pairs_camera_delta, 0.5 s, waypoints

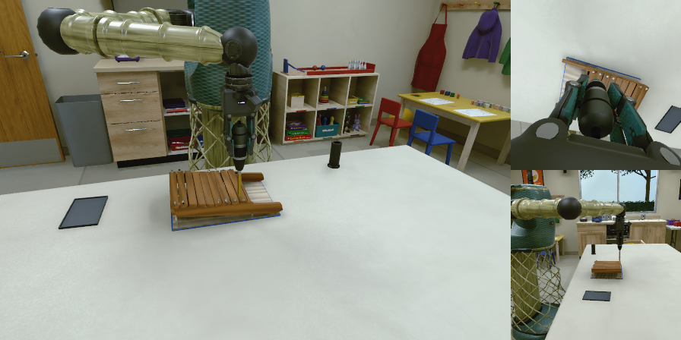R -41 -61 783, -2 90 44, -97 10 -23, 35. Base. Camera 517, 2 -89 -45

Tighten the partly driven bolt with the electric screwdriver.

position x=+0 y=-1 z=+0 grip=-10 | base forward=+0 left=+0 turn_left=+0.0
